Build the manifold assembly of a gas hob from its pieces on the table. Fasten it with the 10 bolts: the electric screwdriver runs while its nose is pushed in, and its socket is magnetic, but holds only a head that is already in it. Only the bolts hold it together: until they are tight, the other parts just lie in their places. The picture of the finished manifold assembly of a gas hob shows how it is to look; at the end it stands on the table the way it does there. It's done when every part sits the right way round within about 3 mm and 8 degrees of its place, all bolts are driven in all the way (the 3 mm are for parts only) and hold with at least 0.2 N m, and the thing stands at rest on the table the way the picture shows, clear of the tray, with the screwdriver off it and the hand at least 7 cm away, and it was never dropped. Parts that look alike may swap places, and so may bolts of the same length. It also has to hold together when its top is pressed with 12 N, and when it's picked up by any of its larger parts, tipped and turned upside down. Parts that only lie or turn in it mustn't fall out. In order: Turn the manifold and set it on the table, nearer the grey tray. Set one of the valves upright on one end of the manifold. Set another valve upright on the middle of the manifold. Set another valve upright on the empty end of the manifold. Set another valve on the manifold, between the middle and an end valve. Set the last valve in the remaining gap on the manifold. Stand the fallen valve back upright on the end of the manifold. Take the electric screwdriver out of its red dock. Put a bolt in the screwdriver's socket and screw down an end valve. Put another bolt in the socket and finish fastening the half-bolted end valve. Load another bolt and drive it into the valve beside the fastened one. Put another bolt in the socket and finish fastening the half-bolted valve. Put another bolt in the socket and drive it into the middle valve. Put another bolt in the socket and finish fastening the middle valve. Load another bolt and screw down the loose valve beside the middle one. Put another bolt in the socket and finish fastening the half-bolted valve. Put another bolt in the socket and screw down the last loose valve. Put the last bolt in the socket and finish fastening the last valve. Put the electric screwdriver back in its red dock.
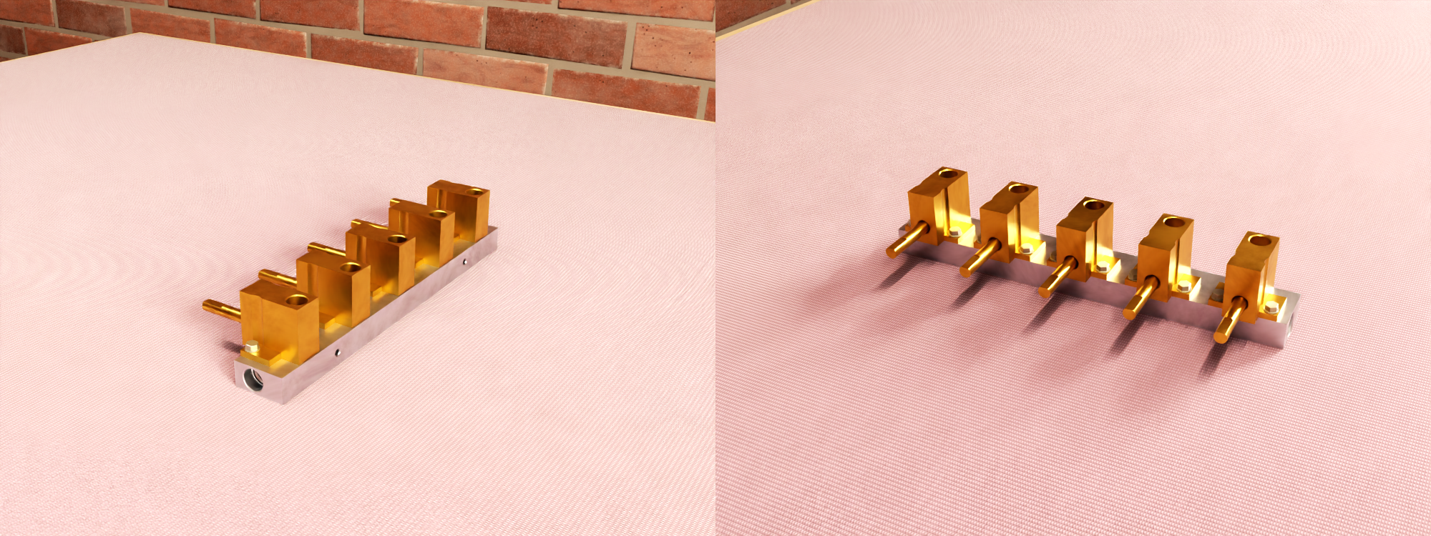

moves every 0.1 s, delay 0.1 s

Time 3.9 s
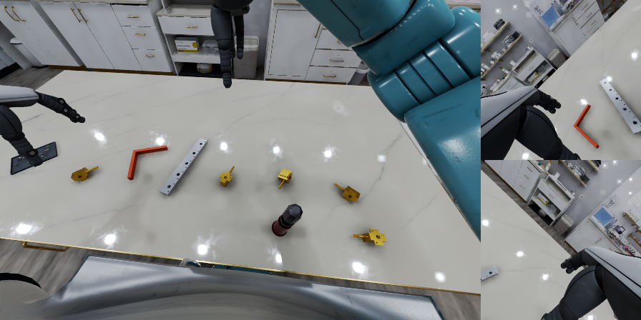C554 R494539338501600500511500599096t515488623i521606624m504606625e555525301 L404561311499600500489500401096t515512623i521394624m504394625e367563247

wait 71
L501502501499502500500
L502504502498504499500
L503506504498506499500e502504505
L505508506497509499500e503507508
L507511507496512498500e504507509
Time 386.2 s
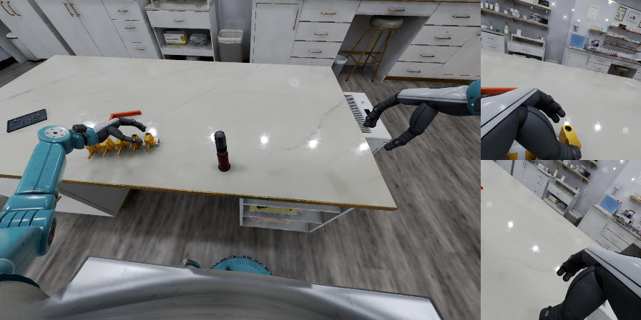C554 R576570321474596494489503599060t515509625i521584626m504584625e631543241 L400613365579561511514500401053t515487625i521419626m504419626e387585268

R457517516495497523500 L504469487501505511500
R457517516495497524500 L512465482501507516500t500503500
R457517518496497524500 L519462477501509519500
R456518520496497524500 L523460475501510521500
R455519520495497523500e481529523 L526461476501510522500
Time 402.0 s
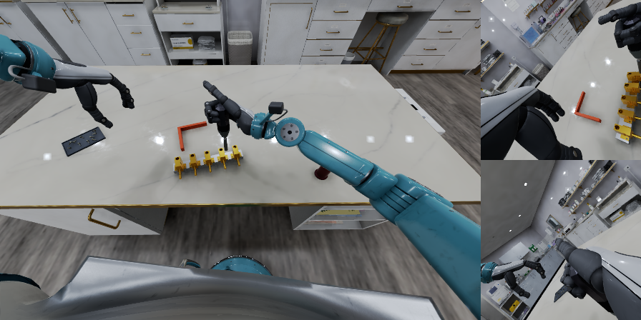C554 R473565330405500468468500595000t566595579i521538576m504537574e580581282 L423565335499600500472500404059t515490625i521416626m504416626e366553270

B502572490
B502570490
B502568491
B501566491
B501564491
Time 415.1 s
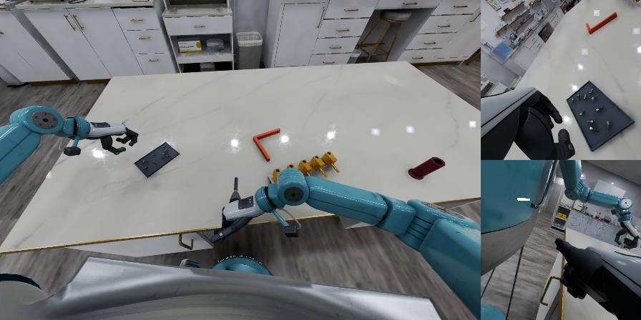C555 R492625276478591466402481512000t566595579i521537575m504536573e594586270 L398614346499600500440500420005t517468606i518439608m506457574e371567258

R500506505
R500503503
hold
hold
hold
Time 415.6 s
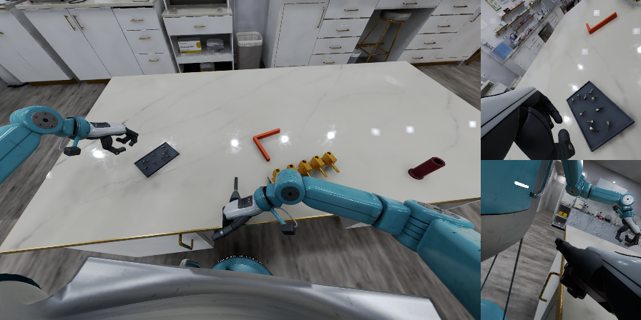C555 R492627278479592466402482512000t566595579i521537575m504536573e593587270 L398614346499600500440500420005t517468606i518439608m506457574e371567258

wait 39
Lt500502500i499497500
L501501500500502500500
L503502501500506500500i500498500
L505503501500512500500
R500499501501500501500 L508505500500517500500
L510507499500521500500
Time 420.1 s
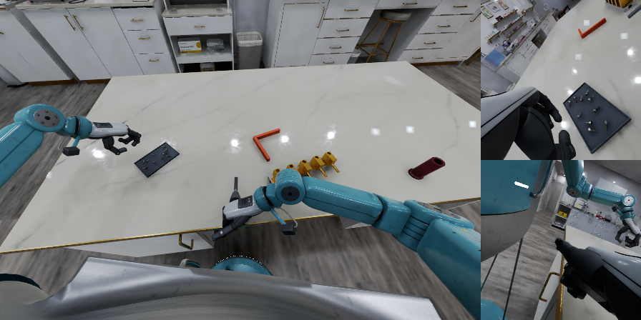C555 R492627278478592467402481512000t566595579i521537575m504536573e593587270 L400615346499600500428500431008t517470606i518436608m506457574e373569261

R501500500 L511508499500525500500
L510508499500526500500
L511508499500527500500
L512508499500527500500
L512508499500527500500
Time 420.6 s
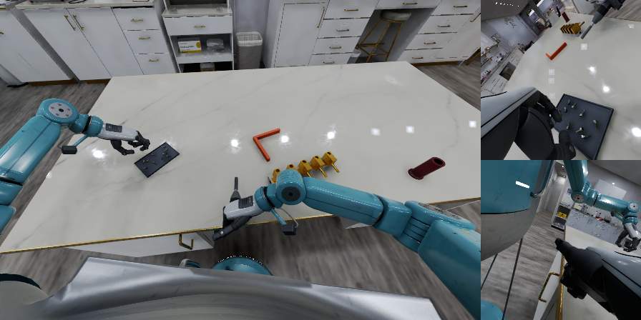C555 R492627278478592467403481512000t566595579i521537575m504536573e593587269 L405620346500600500404500471008t517470606i518436608m506457574e380573272

L511508499500526500500
L511508500500526501500
L512508500500527501500
L512508500500527500500
L512508499500526500500
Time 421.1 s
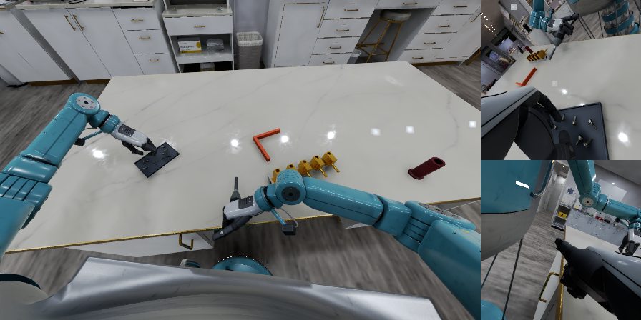C555 R492627278478592467403481512000t566595579i521537575m504536573e593587269 L411624345500600500402500520008t517470606i518436608m506457574e389573284

L511508499500525501500
L509507499500523501500
L507505499500519500500
L505504500500513500500
L504503500500507500500
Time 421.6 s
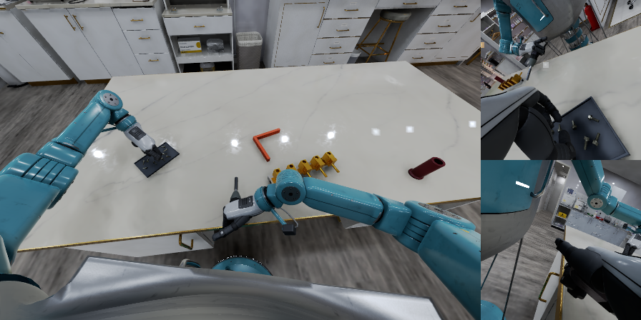C555 R492627278478592467403481512000t566595579i521537575m504536573e593587269 L416627345500600500416500554008t517470606i518436608m506457574e397572293

L501501500500503500500
L500500500
hold
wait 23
Lt500499500i500502500
L500499500499499502500t500497499i500503499
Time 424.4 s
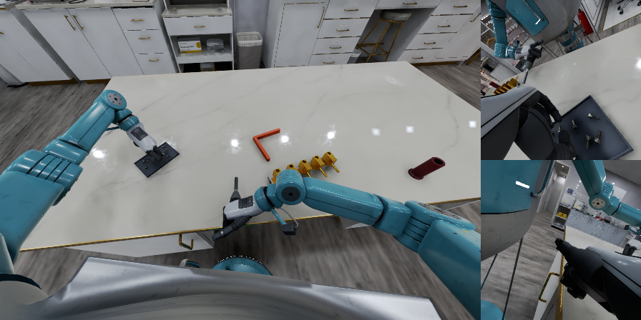C555 R492627278478592467403481512000t566595579i521537575m504536573e593587269 L416628345500600500417500556008t517470606i518436608m506457574e398572293

L500498500498497504500t501490496i501509496m500500497
L500496500496493507500t502485493i503514492
L500493500494489511500t502486494m500500497
L499491500492485515500t500506504i499494504m500500502
L499491500491482517500t499508503m500500503
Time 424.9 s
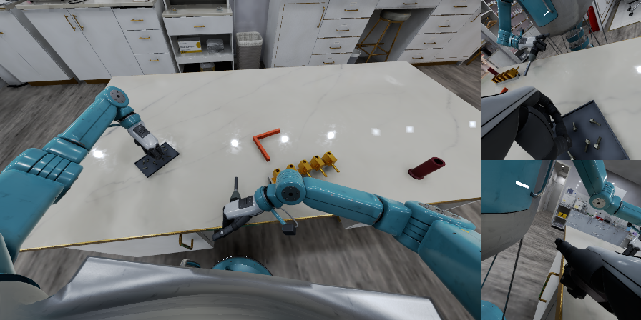C555 R492627278478592467403481512000t566595579i521537575m504536573e593587269 L415625344484598491410490543000t519459603i520446604m506457571e399571294

L500492500491481518500t499508503
L500494500491480518500
L499495501493479518500t500502501
L498496501494479518500
L498496501495479518500
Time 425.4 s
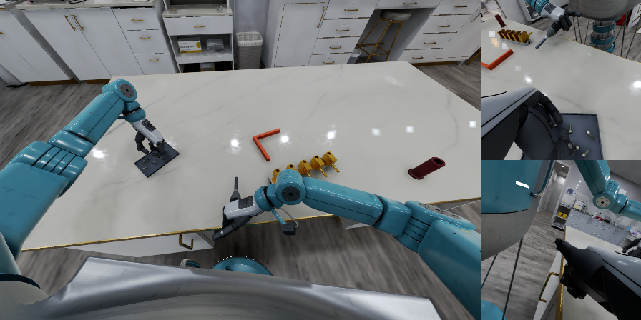C555 R492627278478592467403481512000t566595579i521537575m504536573e593587269 L414621344461586467408463512004t518467606i518439608m506457574e401569297

L498497500496479518500
L498499500497479518500
L497500500498478518500
L497499500499478518500
L497499500501478518500
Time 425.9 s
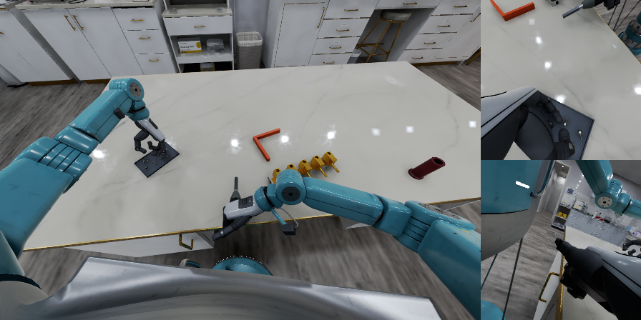C555 R492627278478592467403481512000t566595579i521537575m504536573e593587269 L412620343453569445427435481004t518467606i518439608m506457574e403569299

L496499501502478517500
L495500500503477516500
L495500500504477516500
L495500499505477516500
L495500498506477516500
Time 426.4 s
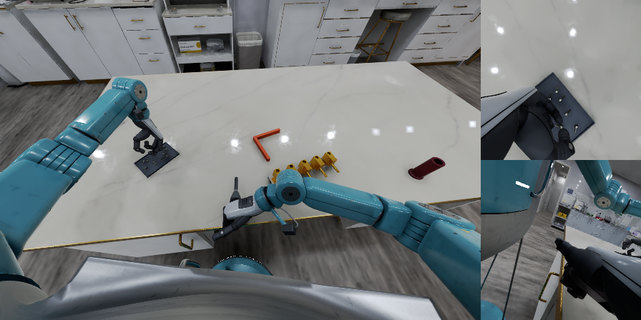C555 R492627278478592467403481512000t566595579i521537575m504536573e593587269 L410619343460560431463420452004t518467606i518439608m506457574e402570298

L496500498506477515500
L496500499507477515500e493501495
L496501499509477514500
L495500498510478513500
L495500497511478513500e491501491
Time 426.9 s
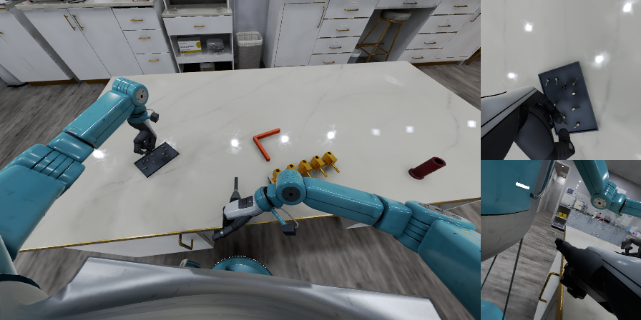C555 R492627278478592467403481512000t566595579i521537575m504536573e594587269 L408619342474562426508425434004t518467606i518439608m506457574e398571294

L495500498512477513500e488497492
L495500498513477512500
L495500498513478511500
L495500497514478510500
L496501496516478509500
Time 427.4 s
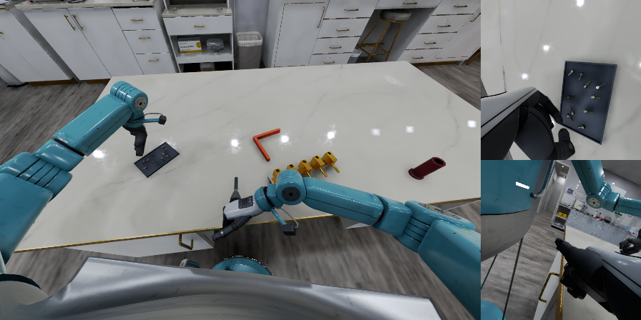C555 R492627278478592467403481512000t566595579i521537575m504536573e593587269 L406620341489575435550448431004t518467606i518439608m506457574e393572289

L496502496516479509500
L496502496517479508500
L496502496517479507500
L496504496518479506500
L496505495519480506500
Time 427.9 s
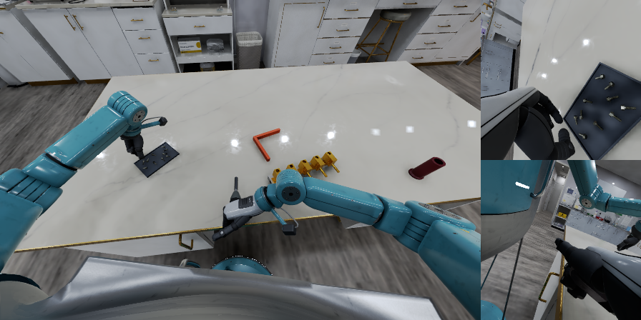C554 R492627278478592467403481512000t566595579i521537575m504536573e594587269 L404622340498592460580477445004t518467606i518439608m506457574e389576282

L496507495520480505500
L497508495520481503500
L497509495518482502500
L497509496516485502500e497506487
L498507498512489502500
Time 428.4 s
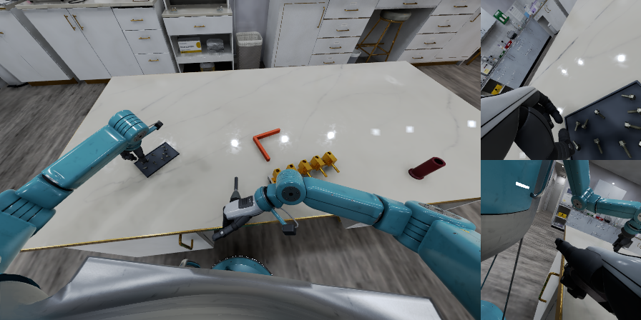C555 R492627278478592467403481512000t566595579i521537575m504536573e593587269 L403626339501600493595497470004t518467606i518439608m506457574e386580273

L499505498508493501500
L500503499
L500501500501499500500
hold
hold
hold
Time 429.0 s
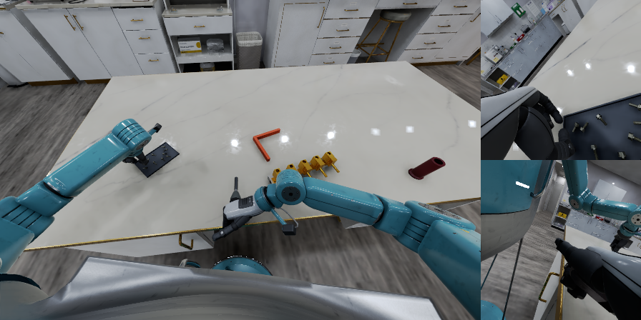C555 R492627278478592467403481512000t566595579i521537575m504536573e593587269 L402627339500600500597500476004t518467606i518439608m506457574e386581272

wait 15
Lt500502500i499498500
hold
Lt500501500
hold
hold
hold
hold
hold
hold
L501503502500501500500
L502506504500503501500
L503510506500505501500
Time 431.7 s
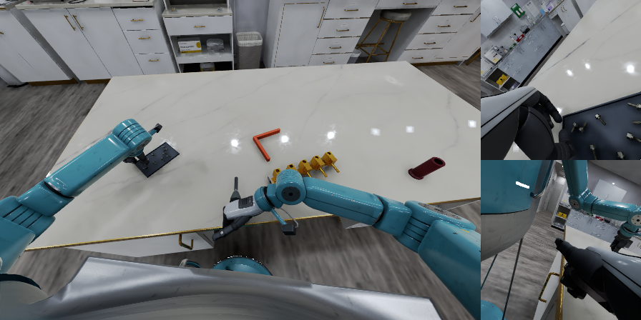C555 R492627278478592467403481512000t566595579i521537575m504536573e593587269 L403629340500600500597500474007t518469606i518437608m506457574e387582272

L503511506500506500500
L502510504
L501508501
L500505500
L499503499
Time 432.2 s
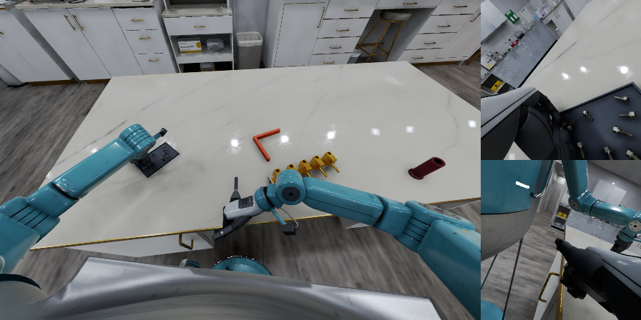C555 R492627278478592467403481512000t566595579i521537575m504536573e593587269 L403633342500600500595500469007t518469606i518437608m506457574e388583272

hold
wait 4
L500501500500500500500t500498500i500502500
Lt500495500i501505500
hold
Lt500499499i500502499
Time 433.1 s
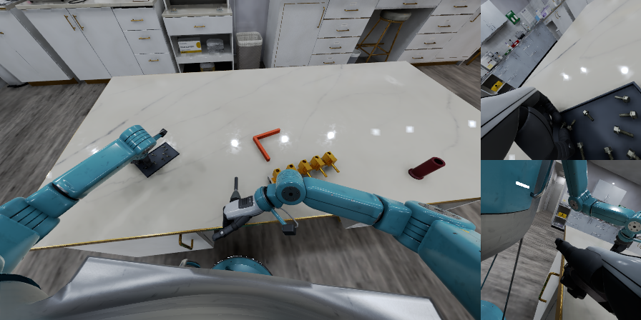C554 R492627278478592467403481512000t566595579i521537575m504536573e593587269 L403633342499600501595501469001t518465606i518440608m506457574e388583272

Lt500498498i500503498m500500497
Lt500496498i500504498
Li501504498m500500497
L500502500i500503499m500500497
L500502500t500498500i500502500m500500497
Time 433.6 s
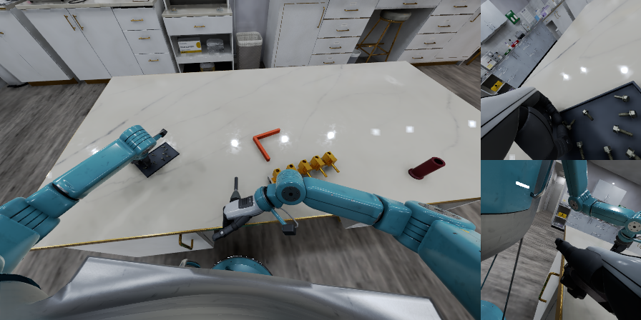C554 R492627278478592467403481512000t566595579i521537575m504536573e593587269 L403634341499600501595501469000t518461604i519445605m506457570e388583272

L502503499i500502500m500500497
L503503499t500498499i500502500m500500497
L503503499t500498499i500502500m500500497
Lt500499500i500501501m500500497
L501503499t500500501i500500501m500499498
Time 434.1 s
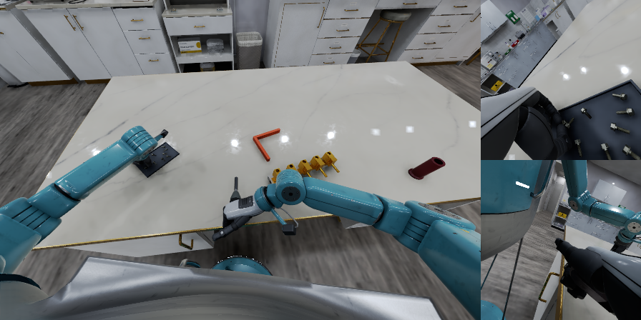C554 R492627278478592467403481512000t566595579i521537575m504536573e593587269 L404634341499600501595501469000t518461605i519445606m506457565e388584272

Lm500499500
Lt500497499i500502500
Li500503499m500499500
Lm500499499
Lt501497498
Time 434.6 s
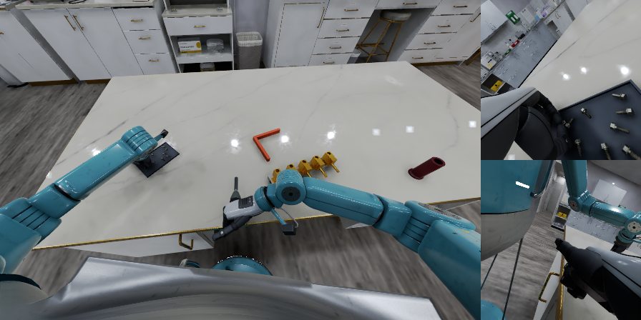C554 R492627278478592467403481512000t566595579i521537575m504536573e593587269 L404634341499600501595501469000t518460605i519445606m506455564e388584272

Lm500500499
Lm500500499
Lt500497499
hold
Le527533485
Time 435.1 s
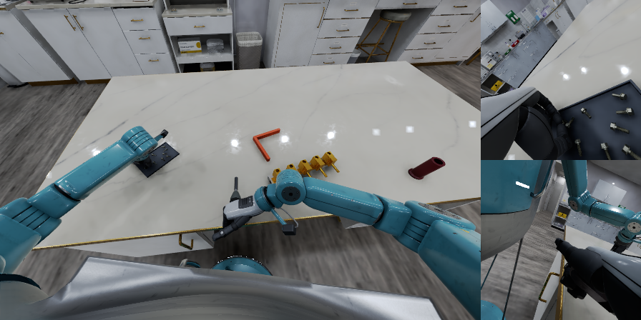C554 R492627278478592467403481512000t566595579i521537575m504536573e593587269 L404634341499600501595501469000t518460605i519445606m506455563e388584272

Lt500495498i501505499
L499502497t500493496i501507497m500500501
L499500500
L500498500t500491496i501508497
L500494500t501491495i502508496
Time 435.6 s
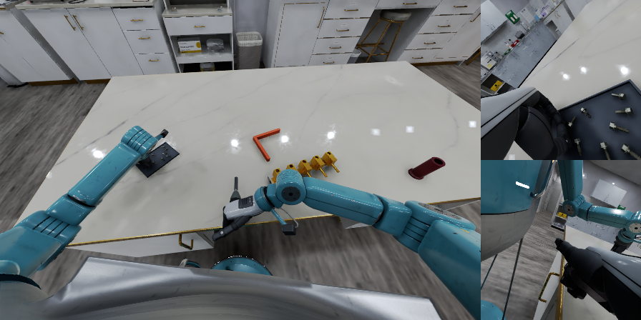C555 R492627278478592467403481512000t566595579i521537575m504536573e593587269 L404633341500600501595501469000t518459605i519446607m506455564e395592268

L500489500i502509495
L500486500t501492496m500500501
L501487500
L500490500t501491495
L500494500t502490495i498509495
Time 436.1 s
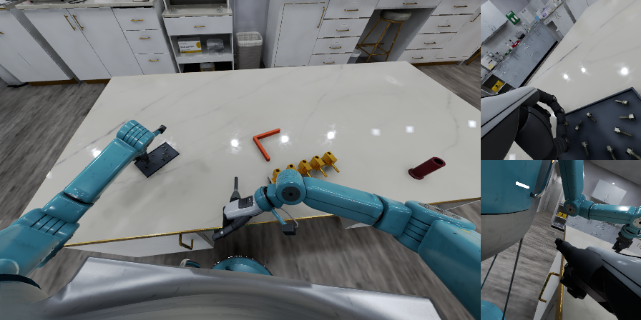C555 R492627278478592467403481512000t566595579i521537575m504536573e593587269 L405628341500600500595500469000t517459605i523447607m506455565e394590269

L500498500t502493496i498506496
Lt502496498i497504498m500501501
Lt502498499i497502498m500501503
Li499503498m500501503
Lm500500503
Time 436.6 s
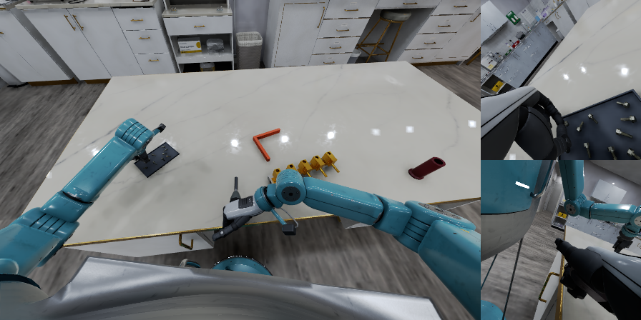C555 R492627278478592467403481512000t566595579i521537575m504536573e593587269 L405627341500600500595501469000t518459606i519446607m506456567e394590269

Lt501496498i501504497
Li501505497
Lt501495498
Lt501494497i501506496m500500499
L501500500500501500500
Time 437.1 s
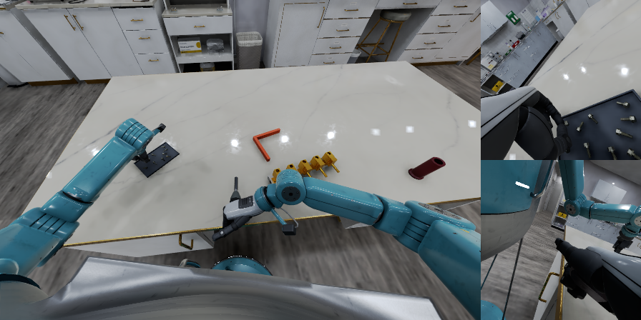C555 R492627278478592467403481512000t566595579i521537575m504536573e593587269 L405627341500600500595501469000t518459606i519446607m506456569e394590269

L503499500500503500500t501493497i502507496
L506498499500506499500t501493496i502508495m500500499
L510496498499509497500
L514495498499513496500t501492495i500509494m500500498
L517493497499516496500
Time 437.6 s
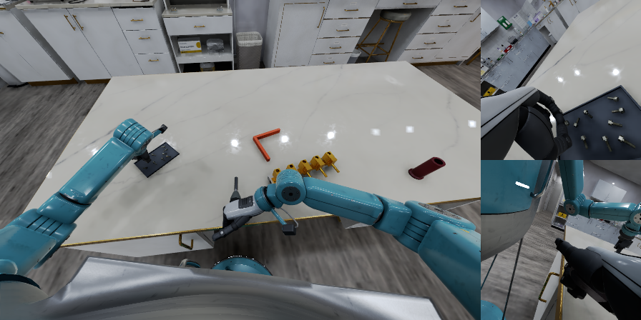C555 R492627278478592467403481512000t566595579i521537575m504536573e593587269 L409626341503600499590497456000t519459606i520446607m506456567e392590268

L519492497500518496500t501491495i501510494
L520493497500518496500m500500499
L520495497499518495500t501490494i502511493
L520496498499519495500t502489494m500499499
L519496498499519495500t502489493i503512492m500499499e492494498
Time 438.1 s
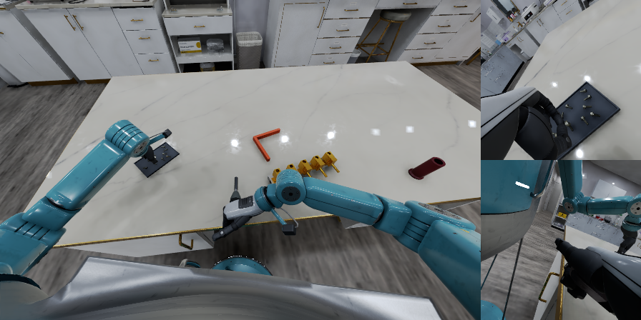C555 R492627278478592467403481512000t566595579i521537575m504536573e593587269 L420623339510599496570490429000t518459606i520446608m507456565e389588266

L520497498499518495500t501488493i501512491
L521497499499518495500t502488492i502513491m500500499
L521497499499518496500m500500499
L520497499500518496500
L521498499500518495500m500500499
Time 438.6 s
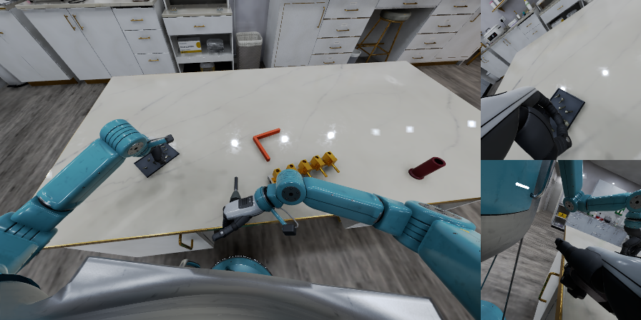C555 R492627278478592467403481512000t566595579i521537575m504536573e593587269 L431621338515598490542485411000t518459606i519446608m507455564e387586266

L521499499499518495500
L520500498499518495500
L519501497499518495500
L519500496499518495500
L519500497499518495500
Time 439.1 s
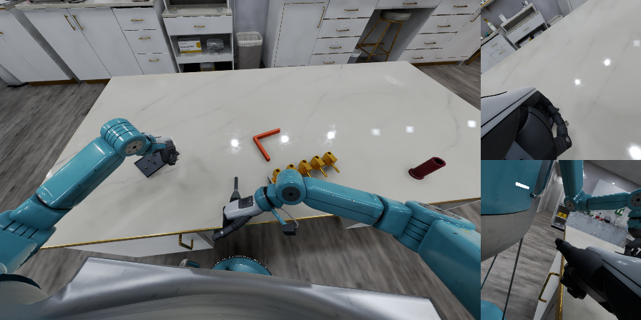C554 R492627278478592467403481512000t566595579i521537575m504536573e594587269 L442621336518597483509481402000t518459606i519446608m507455563e387585267

L519500498500519495500
L520500499500519495500
L521500499499518496500
L522501499499518496500
L521502499499518495500
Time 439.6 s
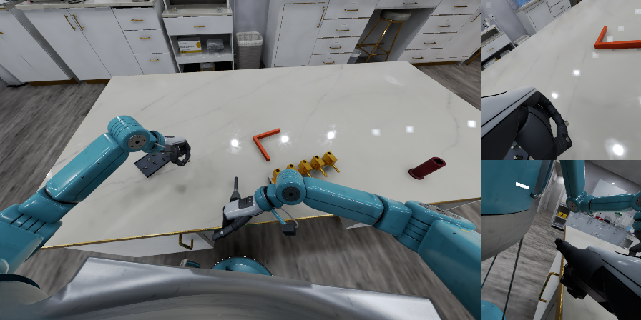C555 R492627278478592467403481512000t566595579i521537575m504536573e593587269 L453621335518595475475480405000t518459606i519446608m507455563e389586270

L520502499499518495500t501488493
L520501499499518495500
L521501498500518495500
L522502497500518495500
L522502497499518496500i503513490
